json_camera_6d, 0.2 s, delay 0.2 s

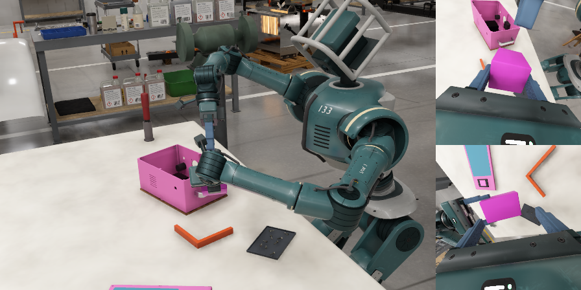R -20 9 1409, 6 99 -13, 1 13 99, 110. L -12 94 1337, 1 21 98, 99 -12 1, 67. Base. Camera 833, -5 -93 -38
{"right": {"position": [-0.020, 0.009, 1.409], "rotation": [-0.998, 0.061, 0.005, 0.013, 0.132, 0.991], "gripper": 0.110}, "left": {"position": [-0.012, 0.094, 1.337], "rotation": [-0.120, -0.970, 0.212, 0.993, -0.120, 0.015], "gripper": 0.067}, "base": [0.000, 0.000, 0.000]}

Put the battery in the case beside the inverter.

{"right": {"position": [-0.020, 0.009, 1.409], "rotation": [-0.998, 0.060, 0.004, 0.012, 0.132, 0.991], "gripper": 0.110}, "left": {"position": [-0.018, 0.074, 1.359], "rotation": [-0.055, -0.989, 0.137, 0.998, -0.055, 0.006], "gripper": 0.057}, "base": [0.000, 0.000, 0.000]}
